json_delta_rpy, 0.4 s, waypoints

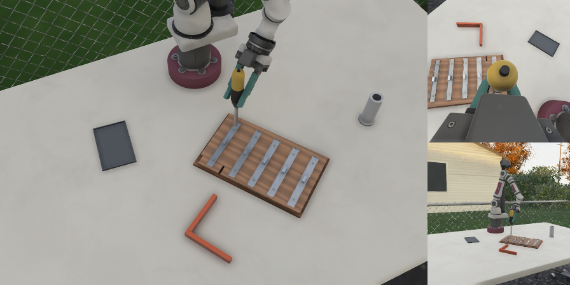R 281 -3 162, 26 -55 -79, -90 -43 0, 33. Camera 942 -367 1071, -51 23 -83, 42 91 0

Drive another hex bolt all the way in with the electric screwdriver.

{"arm": {"position": {"x": -0.4, "y": -0.9, "z": -5.0}, "grip": 0.00}}
